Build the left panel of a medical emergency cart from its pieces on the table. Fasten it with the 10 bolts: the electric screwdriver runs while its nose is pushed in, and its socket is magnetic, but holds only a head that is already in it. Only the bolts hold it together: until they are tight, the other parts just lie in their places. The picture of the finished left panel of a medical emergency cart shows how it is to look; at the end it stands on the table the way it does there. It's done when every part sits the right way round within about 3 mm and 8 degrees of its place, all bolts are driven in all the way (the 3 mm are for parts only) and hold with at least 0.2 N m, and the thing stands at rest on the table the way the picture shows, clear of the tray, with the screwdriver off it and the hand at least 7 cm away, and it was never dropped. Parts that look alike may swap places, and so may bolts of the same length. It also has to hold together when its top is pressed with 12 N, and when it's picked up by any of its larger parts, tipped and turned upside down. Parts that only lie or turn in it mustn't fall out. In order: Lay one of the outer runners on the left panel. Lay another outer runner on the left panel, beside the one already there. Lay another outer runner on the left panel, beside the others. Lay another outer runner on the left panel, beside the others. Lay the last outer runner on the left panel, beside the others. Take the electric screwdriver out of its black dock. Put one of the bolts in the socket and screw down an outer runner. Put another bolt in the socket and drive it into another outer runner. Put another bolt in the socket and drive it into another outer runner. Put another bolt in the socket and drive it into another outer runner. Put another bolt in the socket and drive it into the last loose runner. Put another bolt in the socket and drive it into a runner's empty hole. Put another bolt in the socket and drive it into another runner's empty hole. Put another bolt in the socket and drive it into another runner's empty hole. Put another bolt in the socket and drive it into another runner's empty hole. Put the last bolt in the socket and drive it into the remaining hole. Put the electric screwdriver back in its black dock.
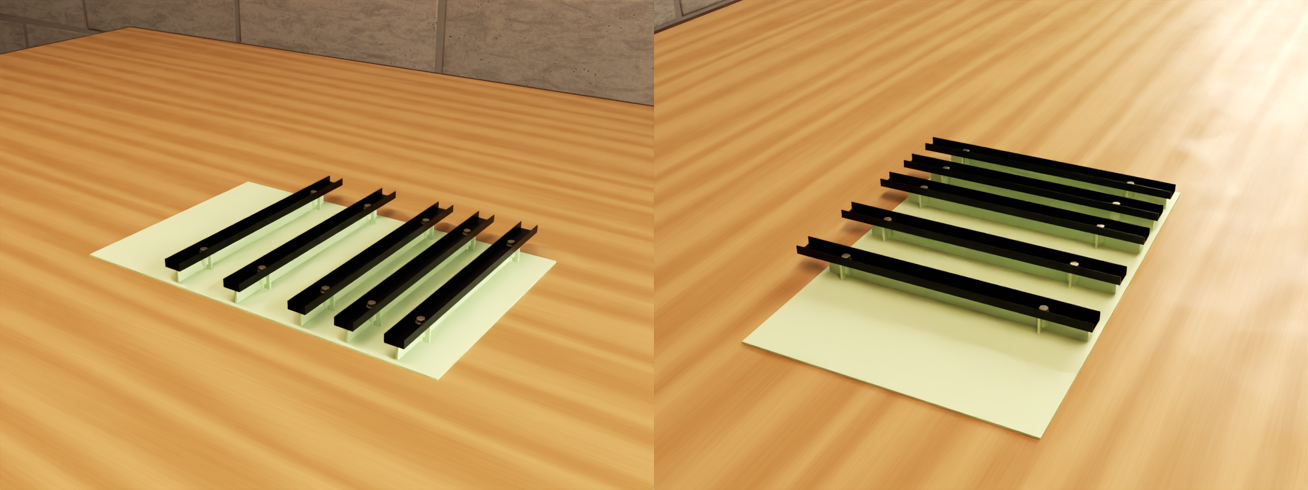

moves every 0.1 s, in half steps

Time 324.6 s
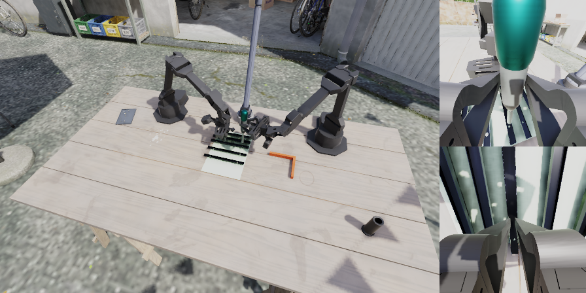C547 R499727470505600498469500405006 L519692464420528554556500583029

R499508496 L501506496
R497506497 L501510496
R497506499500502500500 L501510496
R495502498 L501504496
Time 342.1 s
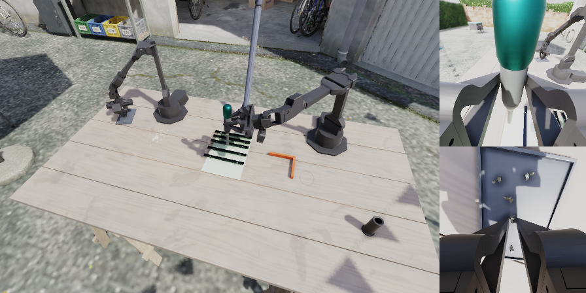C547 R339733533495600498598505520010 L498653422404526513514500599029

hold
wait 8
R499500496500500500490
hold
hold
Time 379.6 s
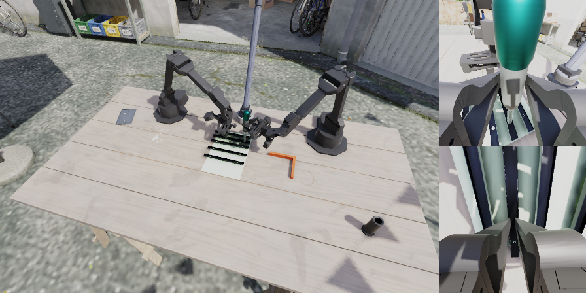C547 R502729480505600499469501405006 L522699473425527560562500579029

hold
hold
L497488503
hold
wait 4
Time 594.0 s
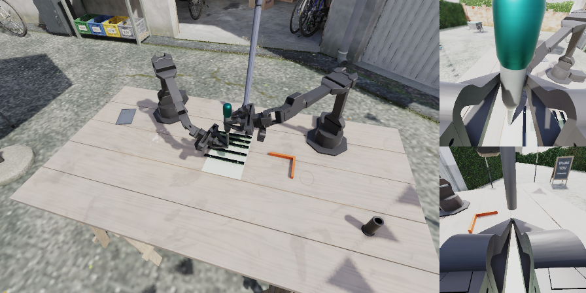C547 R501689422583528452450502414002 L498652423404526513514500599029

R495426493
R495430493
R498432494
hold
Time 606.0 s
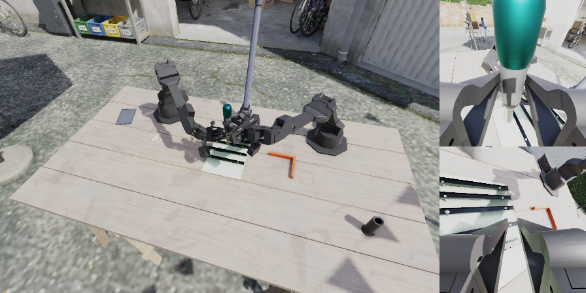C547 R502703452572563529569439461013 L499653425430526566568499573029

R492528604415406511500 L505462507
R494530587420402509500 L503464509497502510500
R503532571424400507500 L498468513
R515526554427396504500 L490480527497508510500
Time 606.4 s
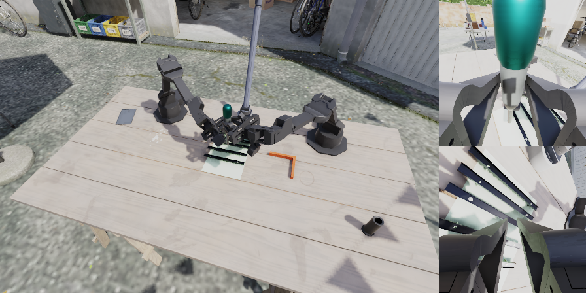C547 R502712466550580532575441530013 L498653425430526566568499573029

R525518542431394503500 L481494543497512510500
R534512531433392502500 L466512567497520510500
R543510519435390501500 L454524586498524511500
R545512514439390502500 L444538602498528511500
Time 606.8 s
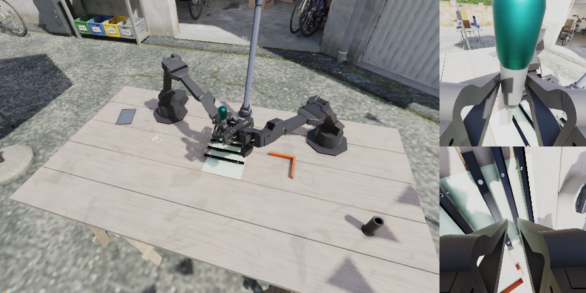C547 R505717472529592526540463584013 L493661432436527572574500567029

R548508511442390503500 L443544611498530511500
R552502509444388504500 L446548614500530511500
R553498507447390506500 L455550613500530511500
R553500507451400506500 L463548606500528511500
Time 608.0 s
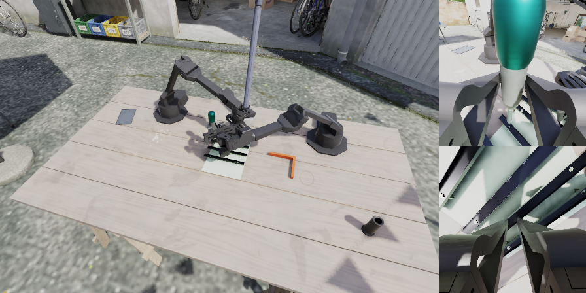C547 R517726475506600499446504584013 L481690462457527586590500544029

hold
hold
hold
hold
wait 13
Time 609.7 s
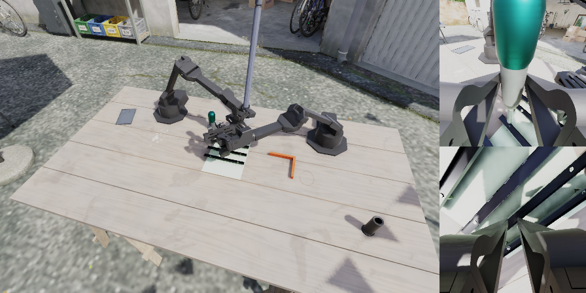C547 R517726475506600499446504584013 L481691462457527586590500544029

hold
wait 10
R504490501 L500464500
R504492501499500498500 L499466498
R504498501 L499474496
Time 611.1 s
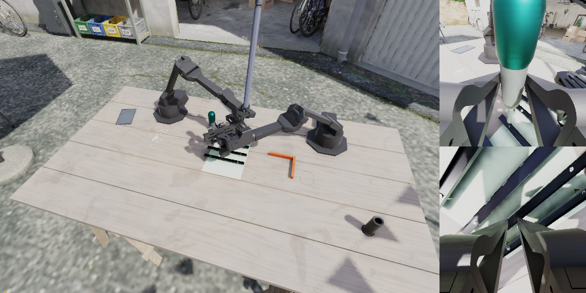C547 R516726475505600499446503584013 L482691463458527587590500544029

R504504501 L498482494
R504506501 L498488494501498508500
R503506503 L498488494
R501506504500500500500 L500490494
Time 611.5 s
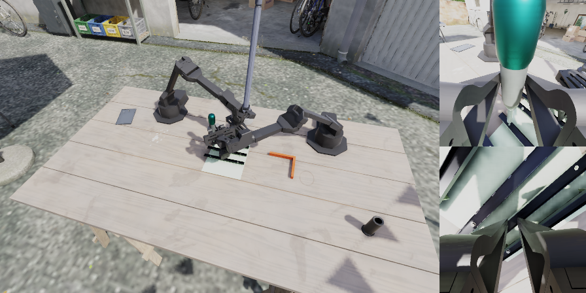C547 R516728475505600499446503584013 L481694462457527586590500544029

R499504504 L500488494
L500484494
hold
hold
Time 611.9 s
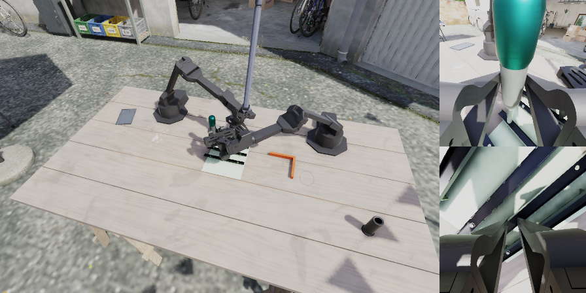C547 R516729475505600500446503584013 L482697462457527586590500544029

L499472496503500508500
L499474496
L499474496
L499470496
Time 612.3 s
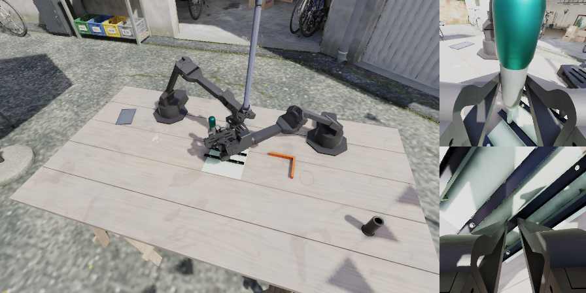C547 R516729475505600499446503584013 L482698462458527587590499544029

L497472497
L497472497
L497474497
hold
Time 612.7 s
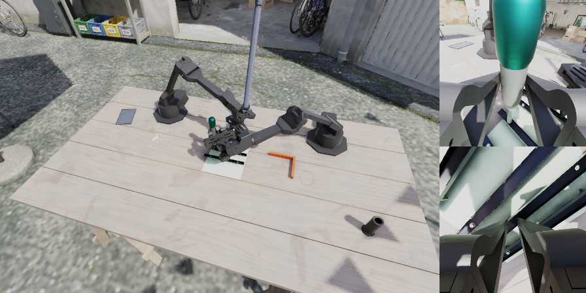C547 R516729475505600499446503584013 L482699462458526587590500544029

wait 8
L497464497
L495460498500498511500
L494462496
L496466495497498510500
L495466493
L497468492498498507500
L496472495
L497478499499500504500
hold
L498482501
L499488503499500503500
L499494504
L501502504498500501500
L501508504
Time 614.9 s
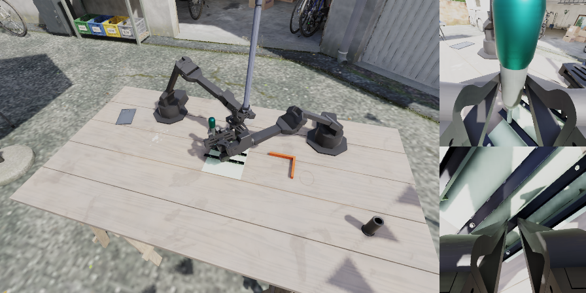C547 R516729475505600499446503584013 L481699462457526586590500545029

L501510504496502499500
L501510504
L501510504495502498500
hold
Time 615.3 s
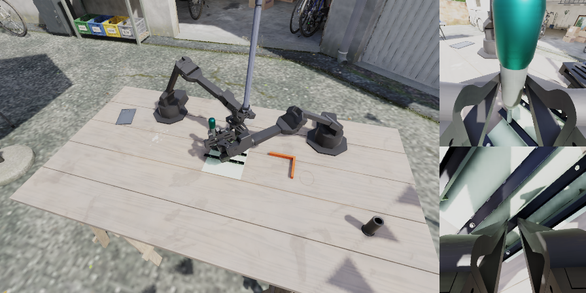C547 R516729475505600499446503584013 L481700462457526586589499545029

L501510504
hold
hold
hold
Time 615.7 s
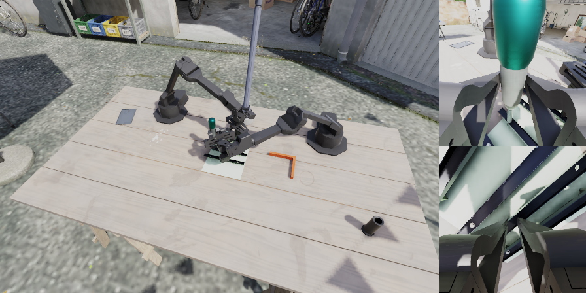C547 R516729475505600499446503584013 L481700462457527586590500545029

L501510502
hold
hold
L501510502
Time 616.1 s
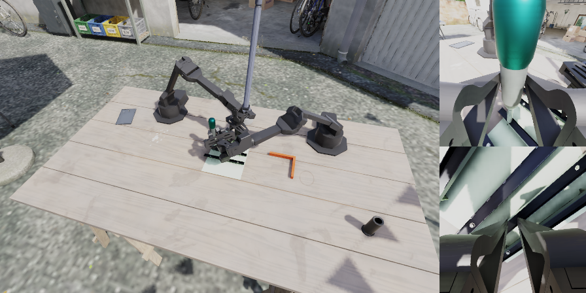C547 R516729475505600499446503584013 L481700462457527586590500544029

hold
hold
L503510501
hold
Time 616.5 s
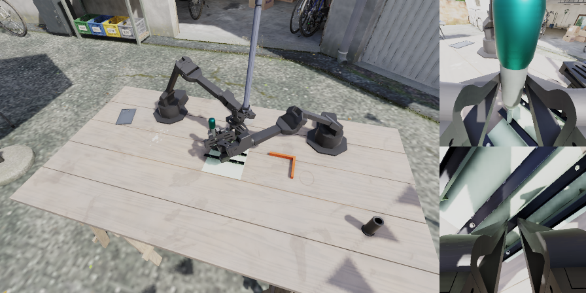C547 R516729475505600499446503584013 L481700462457527586590500544029

hold
hold
hold
hold
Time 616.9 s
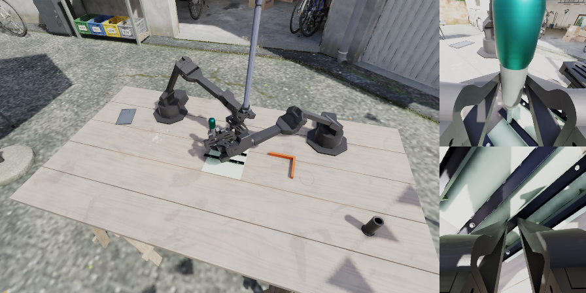C547 R516729475505600499446503584013 L481700462457527586590500544029

L501508502
L500504500496500501500
L498502501
L498504501
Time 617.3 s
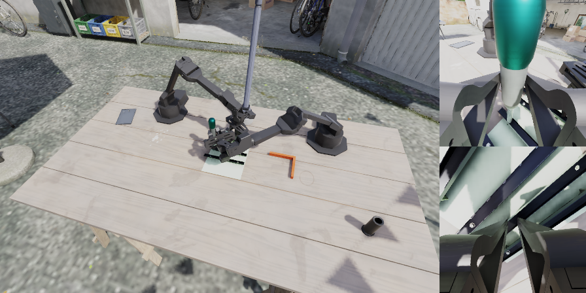C547 R516729475505600499446503584013 L481700462457527586590500544029

L498506501494502502500
hold
hold
hold
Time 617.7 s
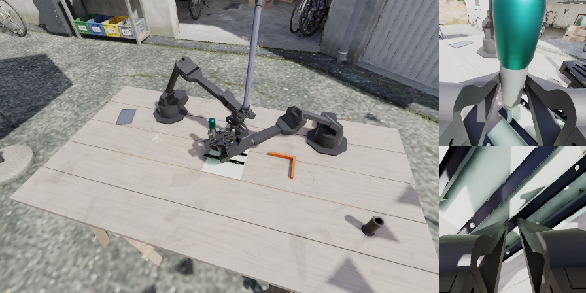C547 R516729475505600499446503584013 L481700462458527587590500544029

L500506500496500499500
L501510502
L503514501497500497500
hold
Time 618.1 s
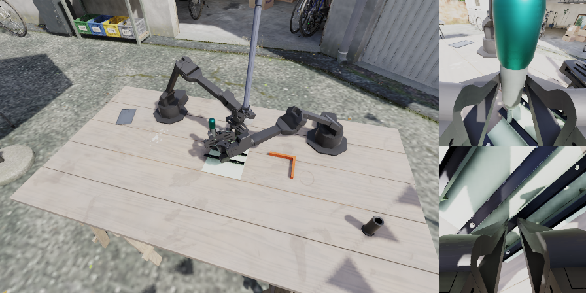C547 R516729475505600499446503584013 L481701462457527586590499544029

hold
hold
hold
hold
L503514503
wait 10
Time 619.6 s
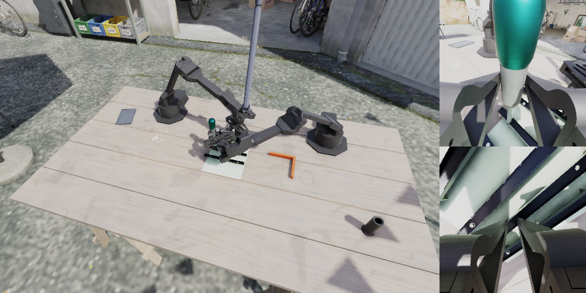C547 R516729475505600499446503584013 L481701462457527586590499544029

L503506501496500499500
L502490499494500502500
L502478499495498504500
L502470499496496506500
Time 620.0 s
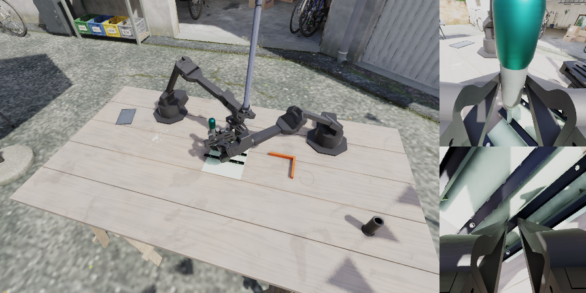C547 R516729475505600499446503584013 L481700462457527586589500545029

L500466500496496508500
L501460502496496508500
L499454504497494510500
L499448504498494511500
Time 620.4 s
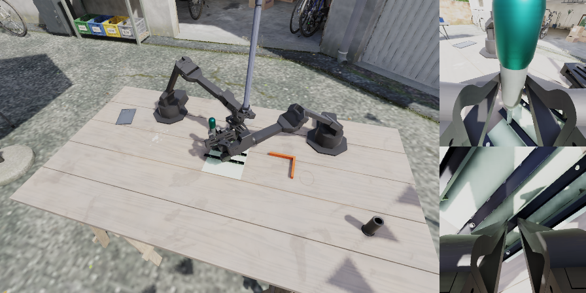C547 R516729475505600499446503584013 L481700462454527585588500547029

L499438504
L499426504498496513500
L499416504
L499408504
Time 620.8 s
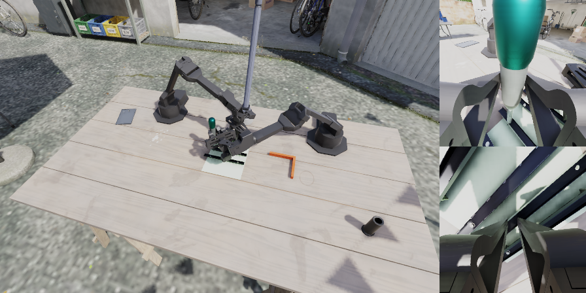C547 R516729475505600499446504584013 L481700462453527584587500549029

L499398504
L500386506499500515500
L500382506
L500392506
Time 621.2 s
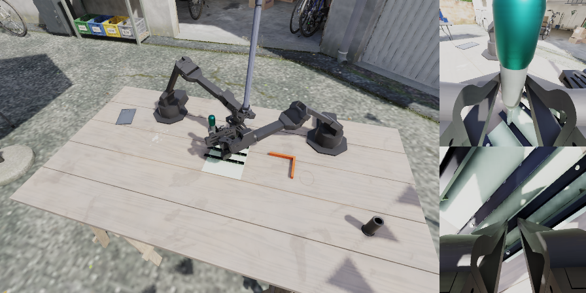C547 R516729475505600499446504584013 L481695462452527584587499549029

hold
hold
hold
hold
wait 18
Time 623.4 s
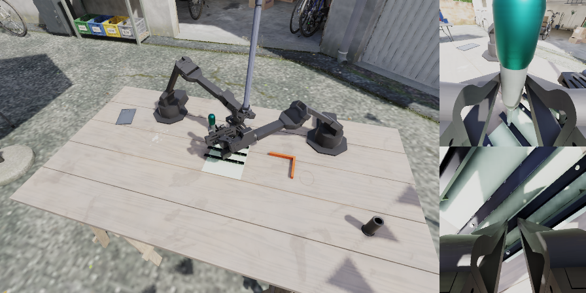C547 R516729475505600499446504584013 L481694462452527584587500549029

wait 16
R503496503 L501426504
R506482498497500497500 L503432501500500513500
R511468494495500493500 L504436501500498511500
R513466494 L504430499
R512462492 L502418495500494511500
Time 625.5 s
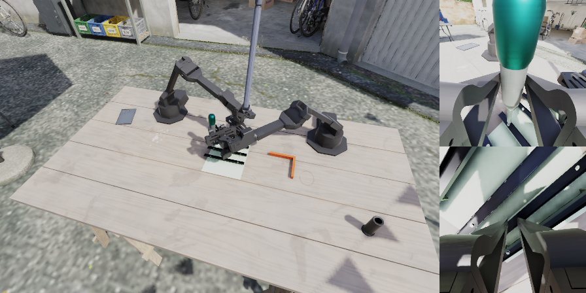C547 R516729475505600499446504584013 L482694462453527584587499549029

R511456490 L501396485498488511500
R512448487495502491500 L500376470498478511500
R512436485 L501356449498466511500
R506424481494504489500 L507346430497454510500
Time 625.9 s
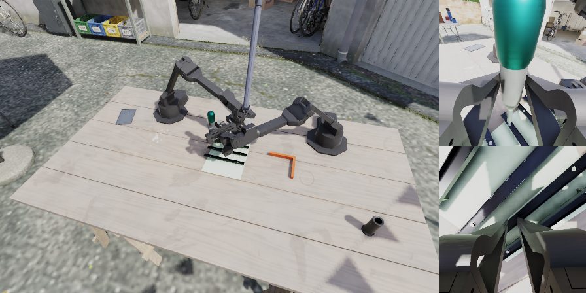C547 R516727476505600500446503584013 L481687459446527579582499557029

R490420472495508491500 L518340411495444510500
R470422457495516491503 L529340401495438510500
R449430437495524491500 L539342400496436512500
R428438421495532491497 L551346402498434513500
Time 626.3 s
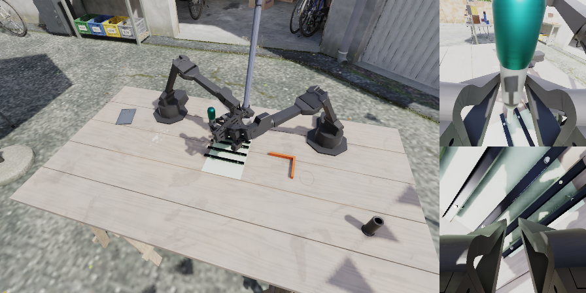C547 R512721472505600499451503587016 L483672445424529559561499579029

R406450412495538493500 L563352408498436513500
R395458411496542495500 L574362415498438513500
R388460416496542495500 L577374424498444513500
R386462421496542495500 L573390436498452513500
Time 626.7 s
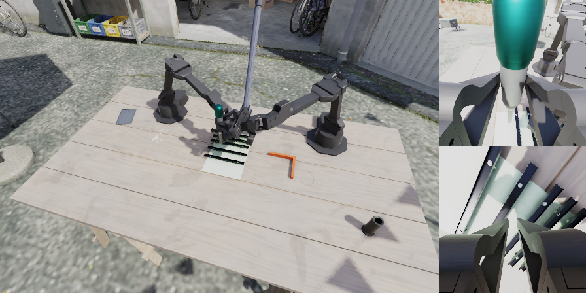C547 R496718459505600498470503595011 L491658430409528530531500595029

R381464427496544495500 L560406454498462513500
R376466431494544496500 L547420471498474513500
R372468436494544496500 L531434487
R368470444494544496500 L522440497497492510500
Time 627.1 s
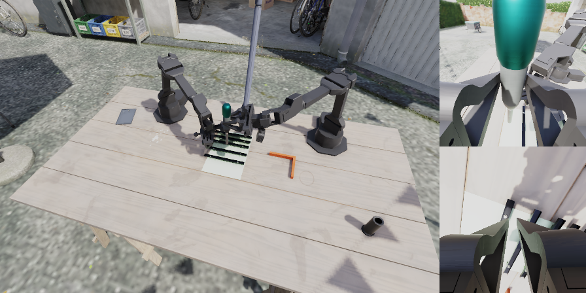C547 R477717448504600497493503600011 L498653423405526515515500599029

R365472452494546496500
R362472457494546496500
R360472464494548496500
R357472473494548496500
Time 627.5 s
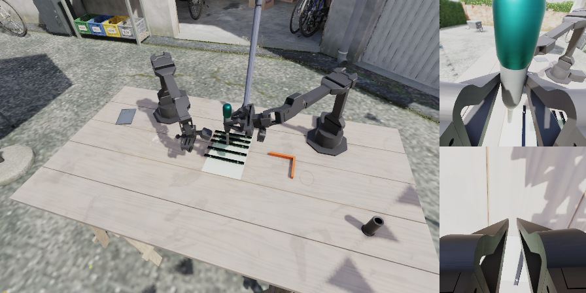C547 R455717441504600497517503598011 L498653423405527514514500599029

R357474484494548496500
R356476493493548498500
R358480505493548498500
R361480514493550498500
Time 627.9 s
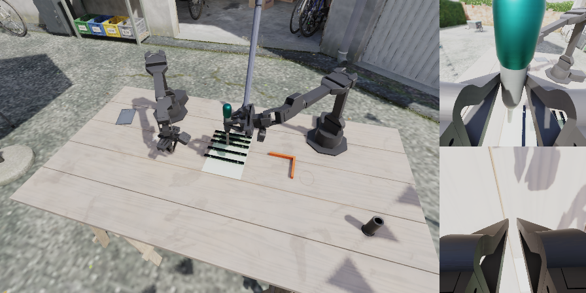C547 R432716440503600496542503591011 L498653423405527514514500599029

R362480523493550498500
R362480529496552499500
R365482538496552499500
R366484547496552499500
